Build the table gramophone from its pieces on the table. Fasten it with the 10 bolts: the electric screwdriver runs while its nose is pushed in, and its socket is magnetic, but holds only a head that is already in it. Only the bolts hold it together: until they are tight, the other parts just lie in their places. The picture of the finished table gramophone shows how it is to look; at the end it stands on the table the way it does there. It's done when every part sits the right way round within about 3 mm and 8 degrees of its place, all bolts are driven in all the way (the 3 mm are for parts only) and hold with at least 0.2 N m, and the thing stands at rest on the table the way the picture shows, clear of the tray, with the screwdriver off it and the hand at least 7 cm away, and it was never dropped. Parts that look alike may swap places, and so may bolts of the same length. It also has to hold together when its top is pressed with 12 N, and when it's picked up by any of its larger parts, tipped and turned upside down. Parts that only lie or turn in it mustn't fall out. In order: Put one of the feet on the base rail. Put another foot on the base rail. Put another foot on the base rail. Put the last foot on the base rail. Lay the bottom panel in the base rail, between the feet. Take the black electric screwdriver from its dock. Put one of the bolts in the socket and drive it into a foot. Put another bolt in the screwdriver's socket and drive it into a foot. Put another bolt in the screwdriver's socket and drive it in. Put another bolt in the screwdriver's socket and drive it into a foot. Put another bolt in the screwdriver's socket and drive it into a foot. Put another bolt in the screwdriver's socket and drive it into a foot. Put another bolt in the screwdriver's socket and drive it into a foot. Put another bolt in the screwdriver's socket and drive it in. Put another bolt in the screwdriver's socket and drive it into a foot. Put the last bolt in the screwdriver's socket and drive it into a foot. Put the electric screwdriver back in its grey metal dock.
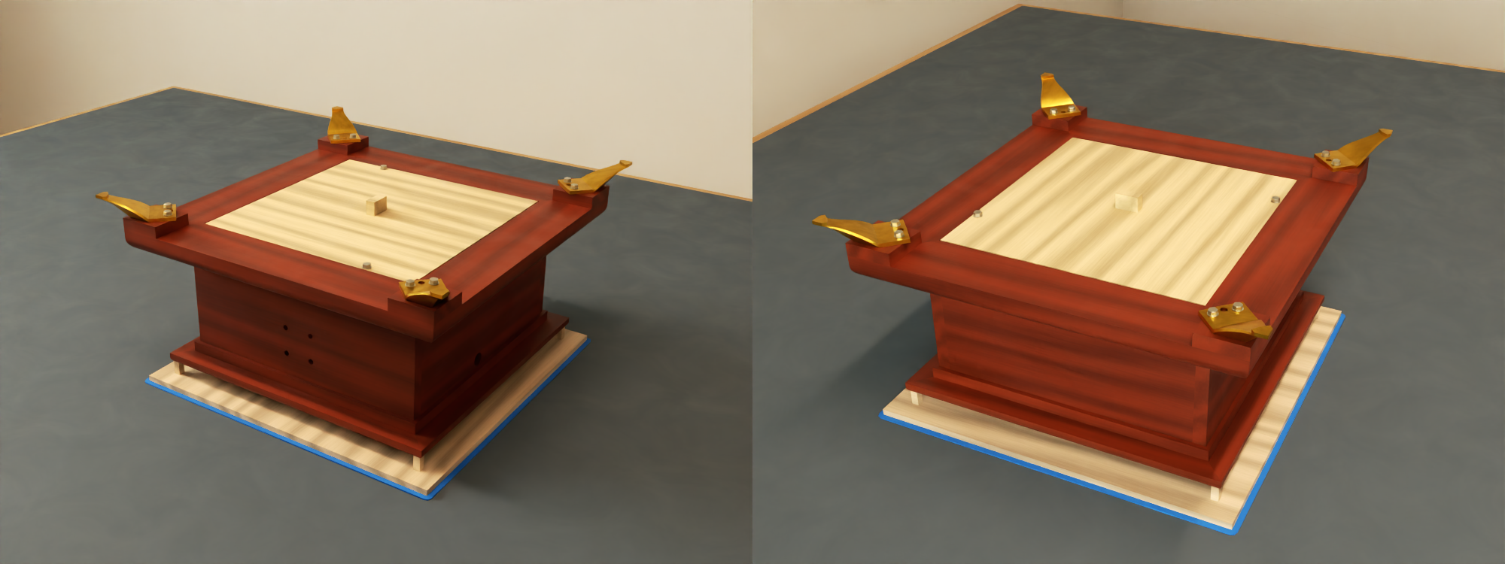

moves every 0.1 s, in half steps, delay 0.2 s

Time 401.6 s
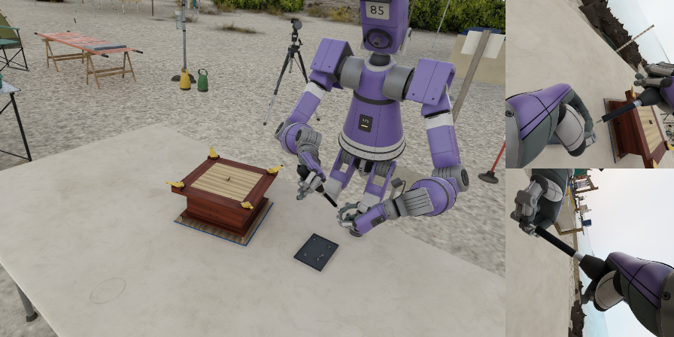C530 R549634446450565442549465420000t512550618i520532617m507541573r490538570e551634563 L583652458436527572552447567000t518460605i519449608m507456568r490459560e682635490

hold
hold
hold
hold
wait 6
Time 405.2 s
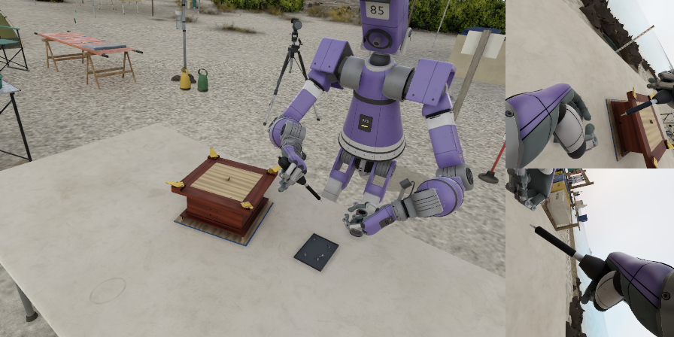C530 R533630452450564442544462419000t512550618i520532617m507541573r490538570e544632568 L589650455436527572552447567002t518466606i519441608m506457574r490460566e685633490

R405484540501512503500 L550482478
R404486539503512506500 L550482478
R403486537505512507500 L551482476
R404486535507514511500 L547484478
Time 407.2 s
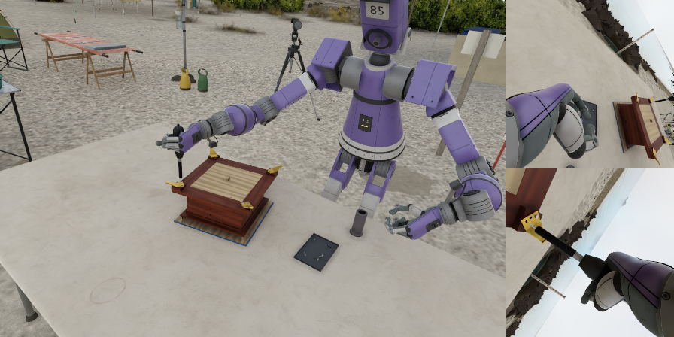C530 R439620489400509498503508400000t512550618i520532617m507541573r490538570e526616575 L613642444436528572552447567003t518466606i518440608m506457574r490460566e699625488

hold
hold
hold
hold
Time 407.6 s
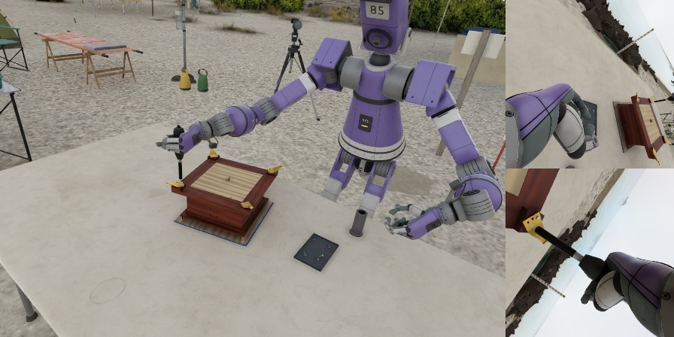C530 R439620489400509498503508400000t512550618i520532617m507541573r490538570e526616575 L613642444436528572552447567003t518466606i518440608m506457574r490460566e699625488

hold
R500498500
hold
R500502500
R500506500
R500508500
R499506502
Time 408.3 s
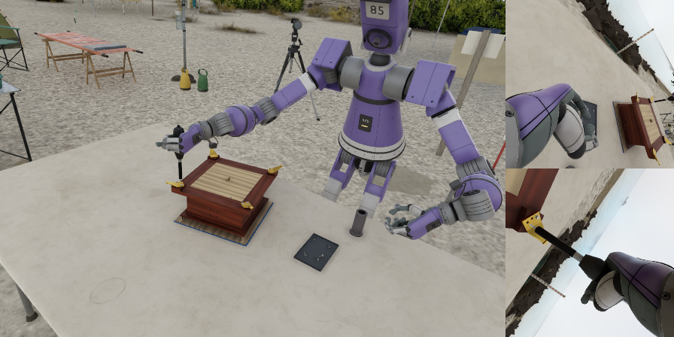C530 R439620489400509498503508400000t512550618i520532617m507541573r490538570e526616575 L613642444436528572552447567003t518466606i518440608m506457574r490460566e699625488

R500504500
R500504500
R498502499
R498502499
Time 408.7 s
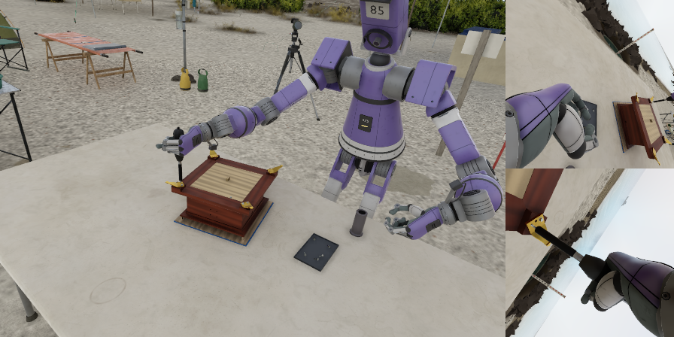C530 R439622489400509498503508400000t512550618i520532617m507541573r490538570e527617575 L613642444436528572552447567003t518466606i518440608m506457574r490460566e699625488

R501502498
R503504499
R502502501
R501502503
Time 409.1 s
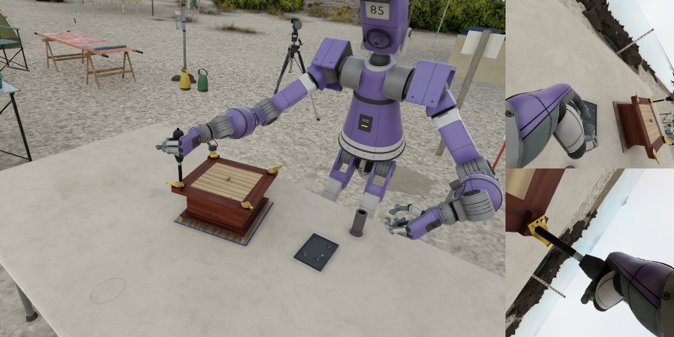C530 R439622488400509498503508400000t512550618i520532617m507541573r490538570e527617574 L613642444436528572552447567003t518466606i518440608m506457574r490460566e699625488

R501502503
R500504504
R496504502
R496504500
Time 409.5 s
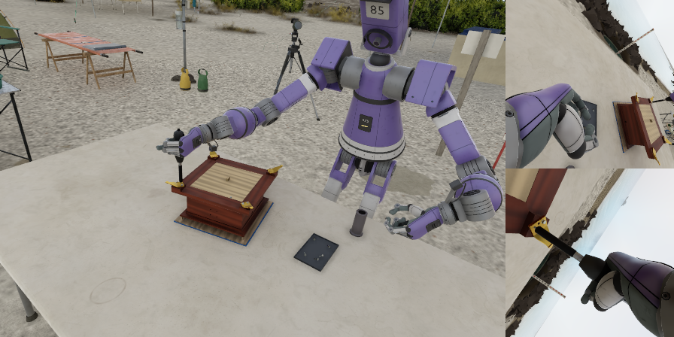C530 R439623489400509498503508400000t512550618i520532617m507541573r490538570e527617575 L613642444436528572552447567003t518466606i518440608m506457574r490460566e699625488

R498504496
R499502495
R500502496
R504500498
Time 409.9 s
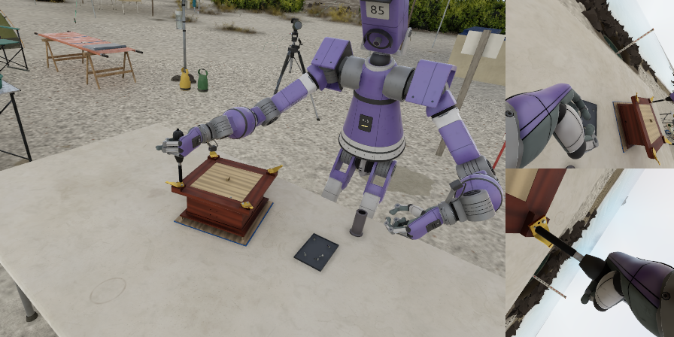C530 R438623489401510498503507400000t512550618i520532617m507541573r490538570e527617574 L613642444436528572552447567003t518466606i518440608m506457574r490460566e699625488

R504500500i502492495
R505500503
R501500505500500500500i502491494
R499500506
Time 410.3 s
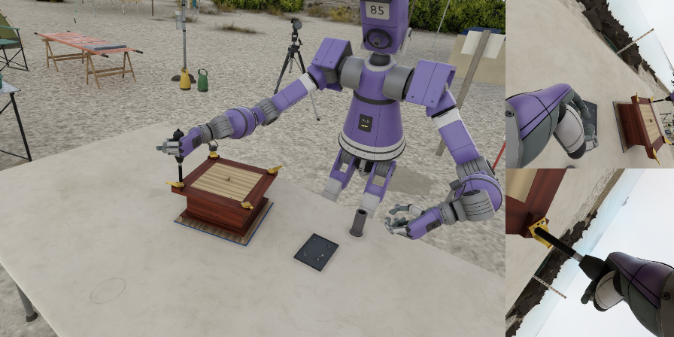C530 R439623488401510498503508400000t512550618i520532617m507541573r490538570e527617574 L613642444436527572552447567003t518466606i518440608m506457574r490460566e699625488

R496500502
R496500500
hold
R501500498
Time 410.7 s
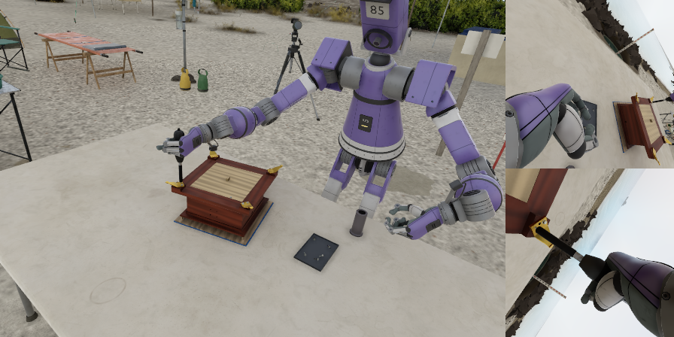C530 R439623489401510498503508400000t512550618i520532617m507541573r490538570e527617575 L613642444436527572552447567003t518466606i518440608m506457574r490460566e699625488

hold
hold
hold
hold
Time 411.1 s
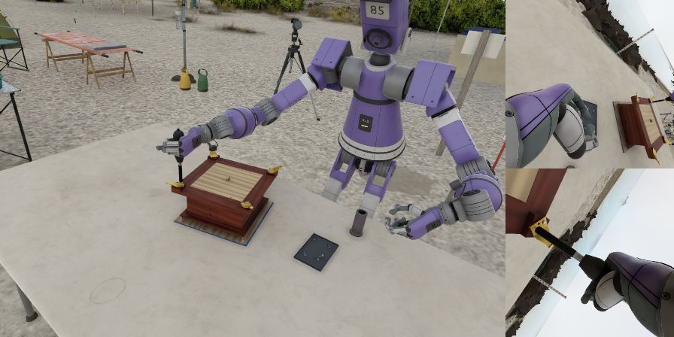C530 R439623489401510498503508400000t512550618i520532617m507541573r490538570e527617575 L613642444436528572552447567003t518466606i518440608m506457574r490460566e699625488

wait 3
R500504500
R500508500
R500512500
R500512500
R500512500
R500514500
hold
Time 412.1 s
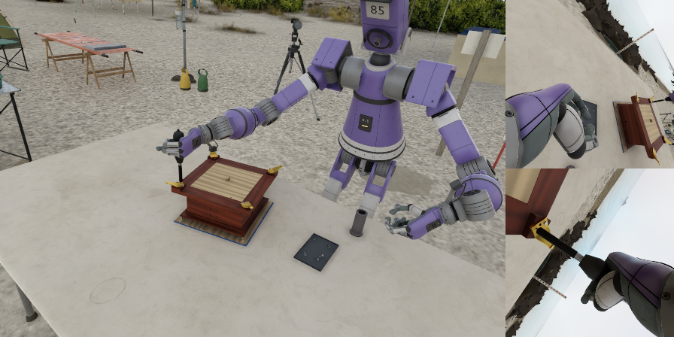C530 R439624489401510498503508400000t512550618i520532617m507541573r490538570e527617574 L613642444436528572552447567003t518466606i518440608m506457574r490460566e699625488

hold
hold
hold
hold
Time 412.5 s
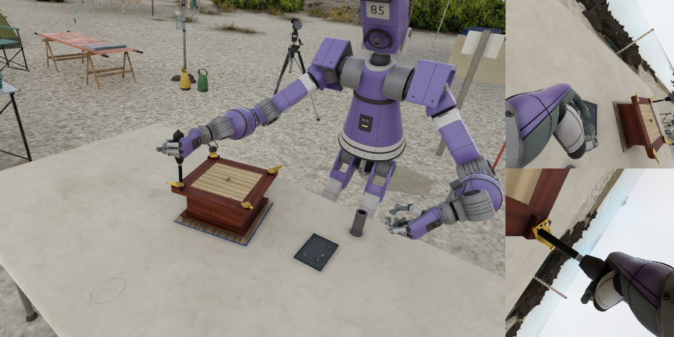C530 R439624489401511498503507400000t512550618i520532617m507541573r490538570e527617574 L613642444436527572552447567003t518466606i518440608m506457574r490460566e699625488

hold
hold
hold
hold
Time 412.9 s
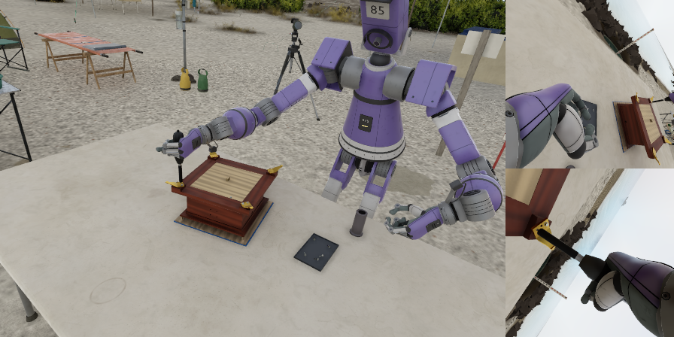C530 R439624489401511498503508400000t512550618i520532617m507541573r490538570e527617574 L613642444436527572552447567003t518466606i518440608m506457574r490460566e699625488

hold
R500510500
hold
hold
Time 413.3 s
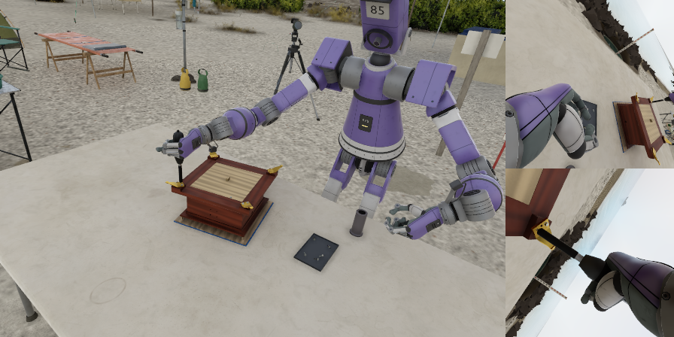C530 R439624489401511498503508400000t512550618i520532617m507541573r490538570e527617574 L613642444436527572552447567003t518466606i518440608m506457574r490460566e699625488

hold
R500510500
hold
hold
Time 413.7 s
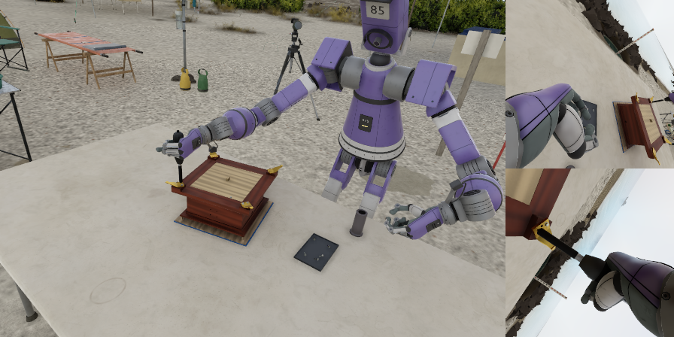C530 R439625489401511498503508400000t512550618i520532617m507541573r490538570e527617574 L613642444436528572552447567003t518466606i518440608m506457574r490460566e699625488

hold
R502510501
hold
R500510500
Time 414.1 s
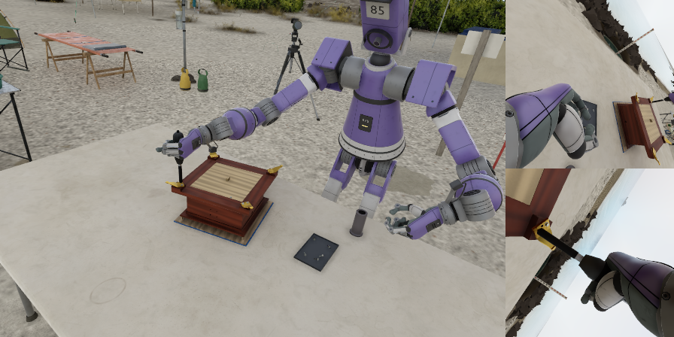C530 R439625489401511498503508400000t512550618i520532617m507541573r490538570e527617574 L613642444436528572552447567003t518466606i518440608m506457574r490460566e699625488

hold
hold
hold
R500510500
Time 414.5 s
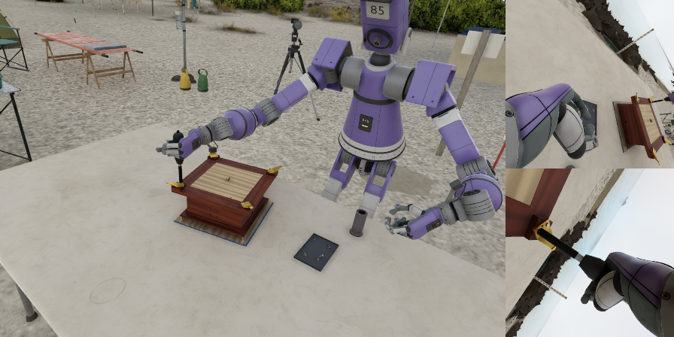C530 R439625489401511498503508400000t512550618i520532617m507541573r490538570e527617574 L613642444436527572552447567003t518466606i518440608m506457574r490460566e699625488

hold
hold
R502510501
hold
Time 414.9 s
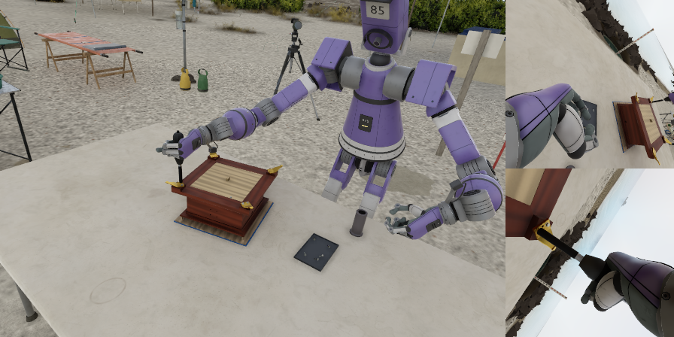C530 R439625489401511498503508400000t512550618i520532617m507541573r490538570e527617574 L613642444436528572552447567003t518466606i518440608m506457574r490460566e699625488

R500512500
hold
hold
hold
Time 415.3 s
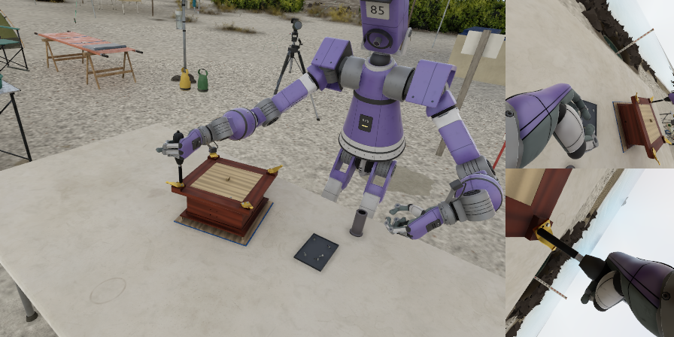C530 R439625489401511498503508400000t512550618i520532617m507541573r490538570e527618574 L613642444436527572552447567003t518466606i518440608m506457574r490460566e699625488

hold
hold
hold
hold
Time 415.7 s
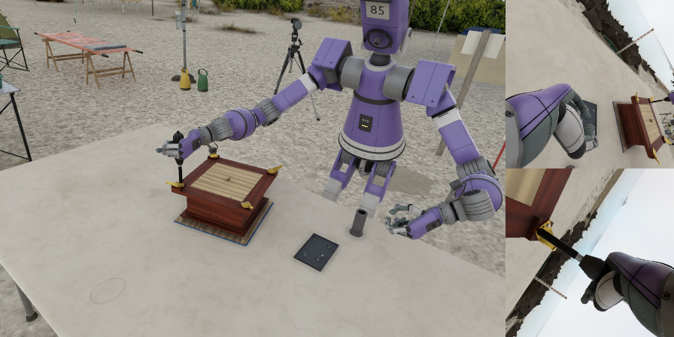C530 R439625489401511498503508400000t512550618i520532617m507541573r490538570e527617574 L613642444436528572552447567003t518466606i518440608m506457574r490460566e699625488

hold
hold
hold
hold
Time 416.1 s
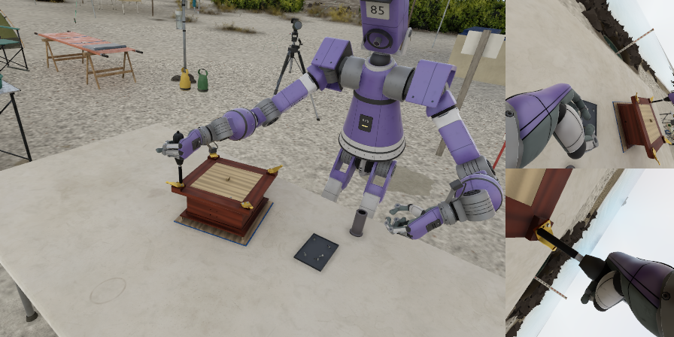C530 R439625489401511498503508400000t512550618i520532617m507541573r490538570e527618574 L613642444436527572552447567003t518466606i518440608m506457574r490460566e699625488

hold
hold
hold
R500504500
R502496501
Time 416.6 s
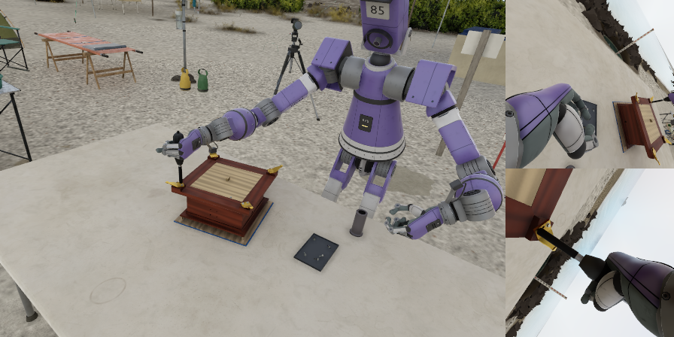C530 R439625489401511498503508400000t512550618i520532617m507541573r490538570e527618574 L613642444436527572552447567003t518466606i518440608m506457574r490460566e699625488

R503490499
R503484499
R502476501
R502472501
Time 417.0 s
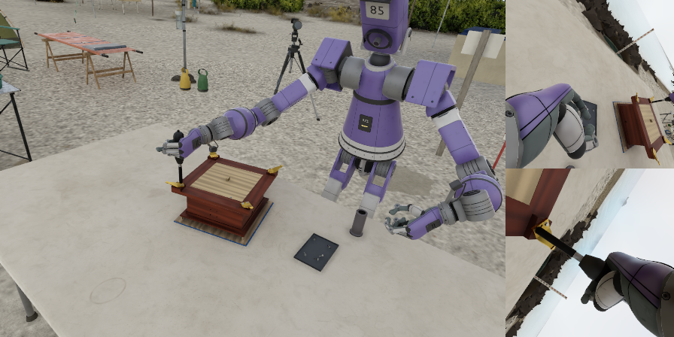C530 R439624489401511498503508400000t512550618i520532617m507541573r490538570e527617575 L613642444436528572552447567003t518466606i518440608m506457574r490460566e699625488

R500484500
hold
hold
hold
